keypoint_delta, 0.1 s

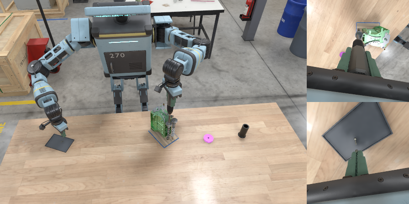R -555 1143 823, 2 100 -5, -76 4 65, 2. L 83 816 787, 0 100 0, -42 0 91, 31. Base. Camera 1191, 0 72 69, 100 0 0

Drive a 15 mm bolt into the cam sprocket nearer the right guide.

R531478514513496484516499472 L500499500513500473487499528 B500500500
